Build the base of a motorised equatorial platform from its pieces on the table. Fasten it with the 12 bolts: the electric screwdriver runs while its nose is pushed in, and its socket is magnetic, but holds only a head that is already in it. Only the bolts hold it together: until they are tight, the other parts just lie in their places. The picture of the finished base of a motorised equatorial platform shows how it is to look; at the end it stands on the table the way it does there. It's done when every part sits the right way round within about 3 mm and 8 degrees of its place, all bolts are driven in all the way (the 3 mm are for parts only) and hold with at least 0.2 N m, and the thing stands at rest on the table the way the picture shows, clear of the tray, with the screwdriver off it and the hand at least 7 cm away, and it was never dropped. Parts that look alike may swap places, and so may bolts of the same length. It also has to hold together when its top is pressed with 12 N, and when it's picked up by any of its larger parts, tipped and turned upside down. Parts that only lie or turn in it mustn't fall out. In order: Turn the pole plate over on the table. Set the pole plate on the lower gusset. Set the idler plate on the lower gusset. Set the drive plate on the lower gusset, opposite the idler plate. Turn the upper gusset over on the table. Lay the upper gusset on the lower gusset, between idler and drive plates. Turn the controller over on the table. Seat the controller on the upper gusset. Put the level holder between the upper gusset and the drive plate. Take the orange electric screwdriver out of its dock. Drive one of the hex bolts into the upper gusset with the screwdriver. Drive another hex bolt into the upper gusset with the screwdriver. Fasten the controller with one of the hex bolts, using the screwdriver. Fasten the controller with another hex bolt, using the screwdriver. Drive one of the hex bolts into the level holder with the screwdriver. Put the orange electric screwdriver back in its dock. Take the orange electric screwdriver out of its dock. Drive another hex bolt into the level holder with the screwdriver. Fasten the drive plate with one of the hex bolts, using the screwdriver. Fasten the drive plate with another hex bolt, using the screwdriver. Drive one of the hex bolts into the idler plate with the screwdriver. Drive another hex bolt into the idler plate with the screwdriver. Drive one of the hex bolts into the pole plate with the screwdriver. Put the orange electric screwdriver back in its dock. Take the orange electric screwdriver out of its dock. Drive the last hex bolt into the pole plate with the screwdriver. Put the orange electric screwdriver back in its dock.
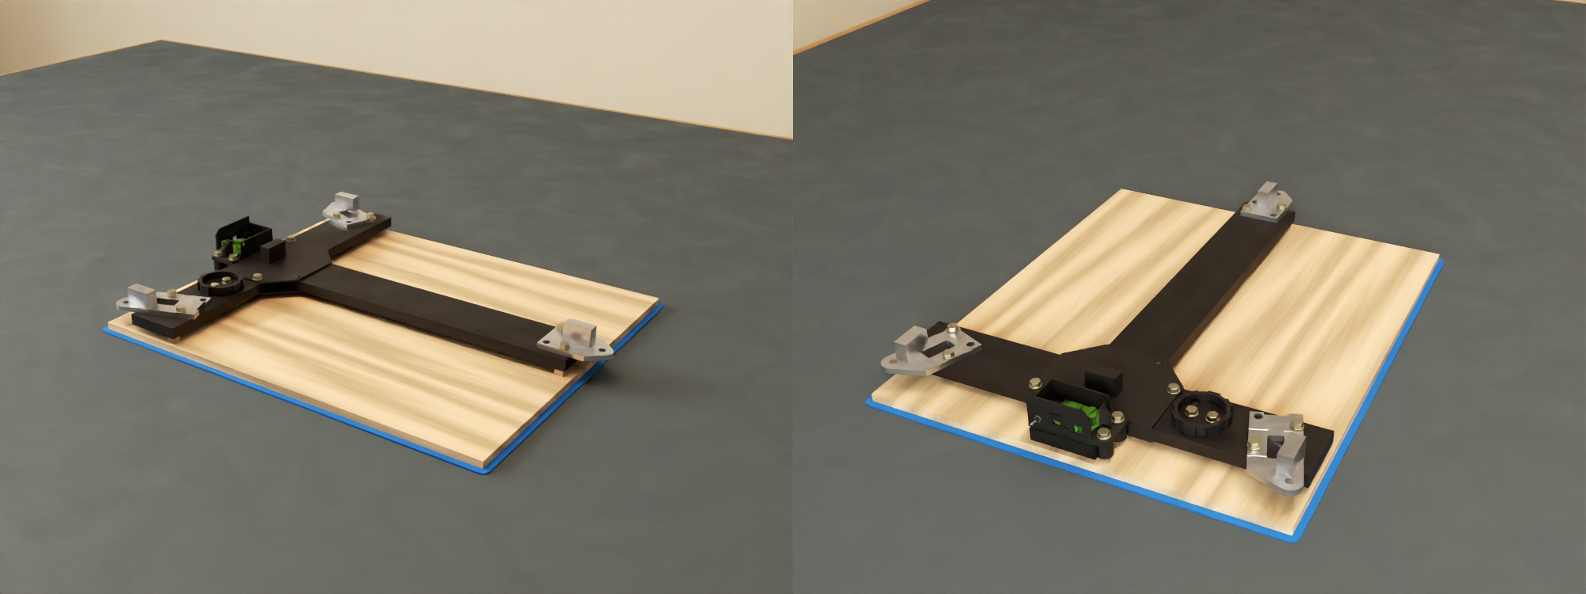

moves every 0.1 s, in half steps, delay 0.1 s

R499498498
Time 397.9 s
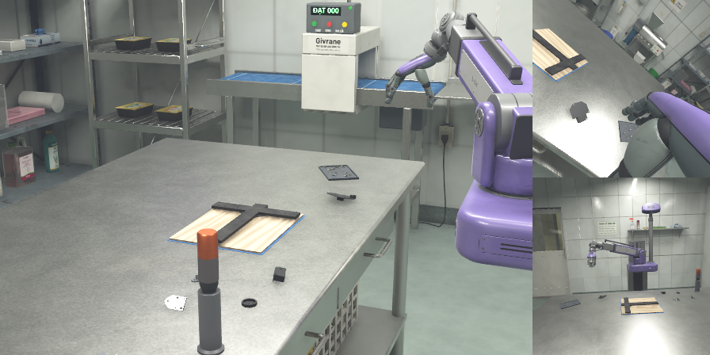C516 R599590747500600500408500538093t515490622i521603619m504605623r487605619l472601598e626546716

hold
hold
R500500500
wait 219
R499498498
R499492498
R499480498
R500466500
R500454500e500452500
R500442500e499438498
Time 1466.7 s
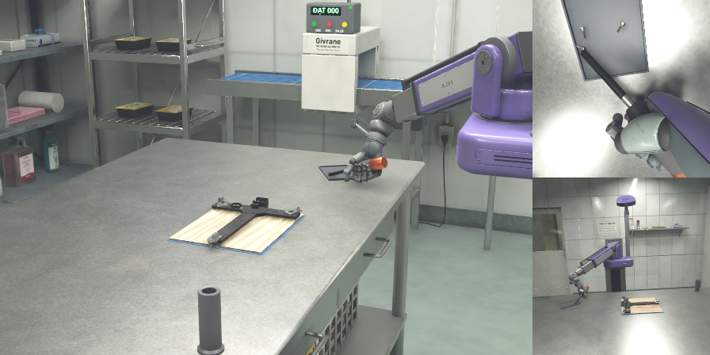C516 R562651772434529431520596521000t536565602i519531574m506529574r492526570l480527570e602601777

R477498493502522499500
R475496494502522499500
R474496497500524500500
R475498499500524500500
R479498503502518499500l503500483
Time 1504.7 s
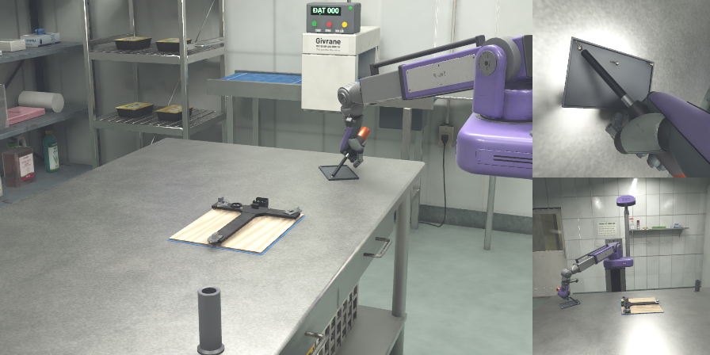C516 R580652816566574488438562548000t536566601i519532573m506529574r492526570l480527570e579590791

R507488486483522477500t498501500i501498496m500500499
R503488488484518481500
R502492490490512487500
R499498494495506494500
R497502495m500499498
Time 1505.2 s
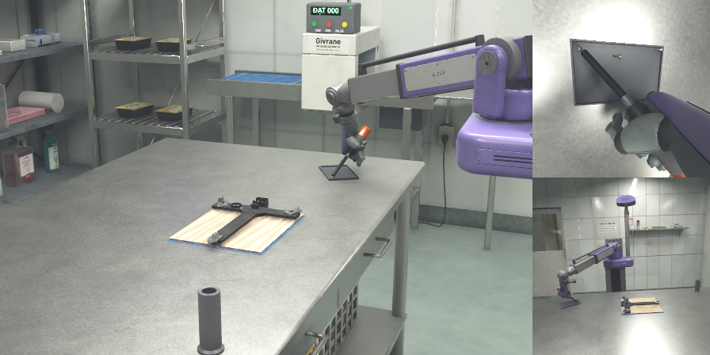C516 R582649812574559467459578547000t536565601i519531574m506529574r492526570l480527570e571591798

R496502491
R496500491
R500498496m500500499
R503498501
R503498501i500499496
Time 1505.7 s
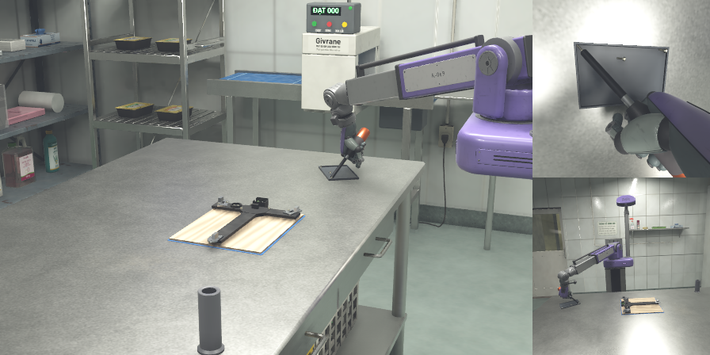C516 R581650811575557466460579547000t536565601i519531574m506529574r492526570l480527570e570592797

R499498498
R498498496r499503484
R498496496499502498500t498503499
R499494494497506493500
R501494493492510488500
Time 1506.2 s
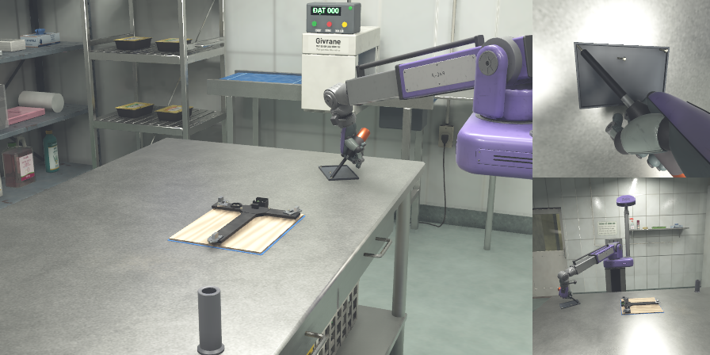C516 R581650811574557465461579547000t536565602i519531574m505529574r491526570l480527570e570592797

R500492491489512485500i501500495
R500492491489512485500
R498492492489512485500
R498492492486512485500i501499496r500503484
R498492492486512485500
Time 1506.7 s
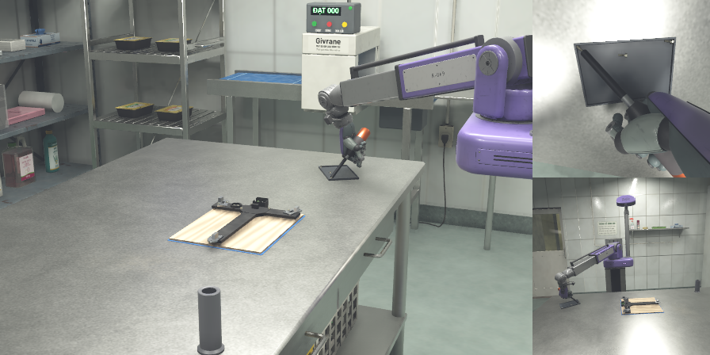C516 R581648808576544452475587542000t536565602i519532573m505529574r491526570l479527570e566595803

R498492492488512484500
R498492492488512484500
R497492493488512484500
R497492493489512485500
R497492493490510487500
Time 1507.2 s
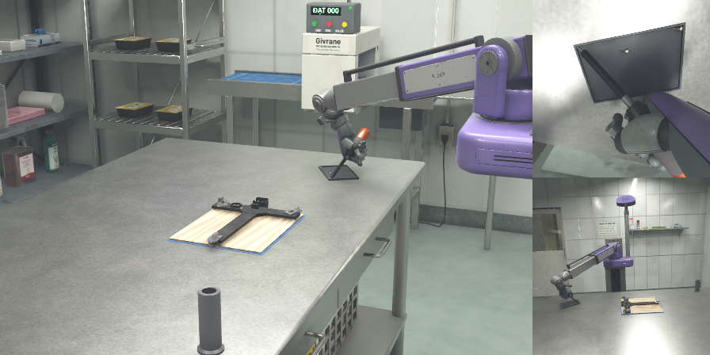C516 R581646806574527439492594532000t536565602i519532573m505529574r492526570l479527570e562599810

R497492495
R498490496
R500490500m500501499
R503492501
R506494504
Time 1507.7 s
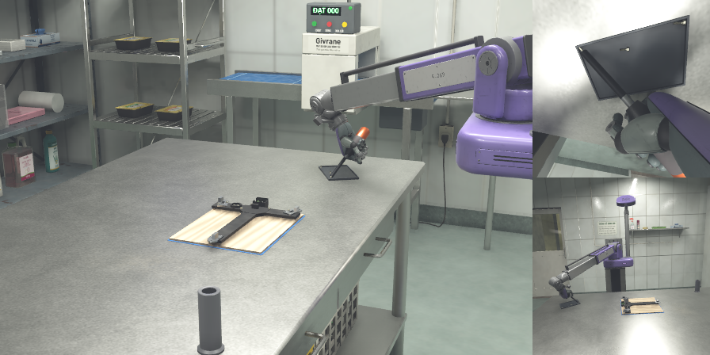C516 R581644805573519434499596527000t536565602i519532573m505529574r492526570l479527570e560600813

R507494506
R507494506m500500499
R507496506i502499496
Rt498502499
hold
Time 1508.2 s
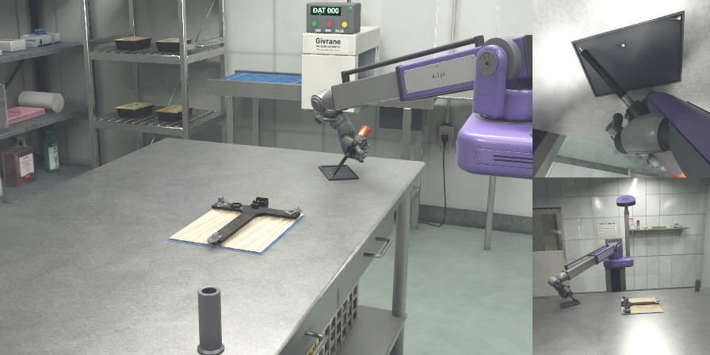C516 R582643807573519434499596527000t536565602i519532573m505529574r492526570l480527570e561599814

hold
Ri501499496
Rm500499499
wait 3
Rl504500482
Ri500499496
hold
hold
Rm500500499l503500482
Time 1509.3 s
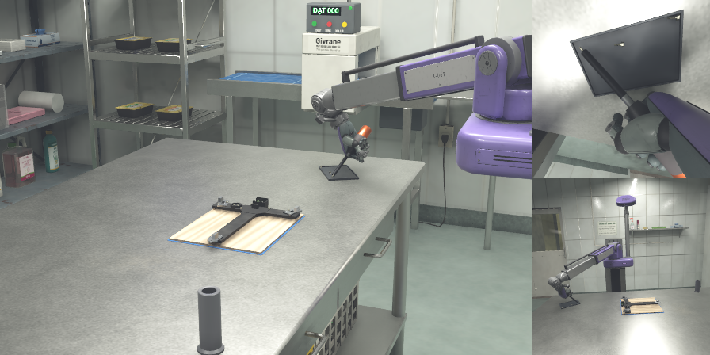C516 R582643807573519434499596527000t536565602i519532574m505528574r492526570l480527570e562599814

hold
hold
Ri501498496
hold
Rm500501499
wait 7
Ri501499495
Rm501500499
hold
hold
Rm500499499
Rt498501499
hold
hold
hold
